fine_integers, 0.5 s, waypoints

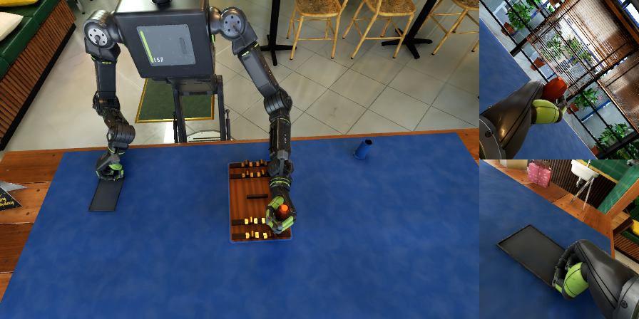R 403 -271 -1, 25 3 -97, 15 -99 1, 0, tips 18 38 106, 19 54 108, 7 43 74, -10 40 66, -22 39 60. L 688 283 204, 68 -73 6, -72 -68 -11, 0, tips 35 -64 102, 20 -37 68, 5 -36 68, -9 -32 63, -22 -31 61. Base. Camera 860 225 824, -53 0 -85, 4 100 -2
40307,-27065,-141,-30964,-2274,-3903,0,1778,3847,10616,1884,5356,10800,661,4342,7390,-979,4003,6607,-2161,3935,5963,68753,28267,20369,16642,-8344,18563,0,3505,-6399,10228,2006,-3746,6781,513,-3606,6786,-901,-3224,6344,-2190,-3083,6088,0,0,0

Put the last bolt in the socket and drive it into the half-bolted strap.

40322,-27098,-215,-30971,-2279,-3902,0,1778,3887,10520,1904,4997,10708,662,4340,7188,-979,4003,6407,-2061,3935,5763,68749,28267,20412,16706,-8389,18523,0,3457,-6568,10152,2099,-4749,5883,471,-4610,5984,-1016,-4321,5341,-2193,-4085,4602,3,7,0
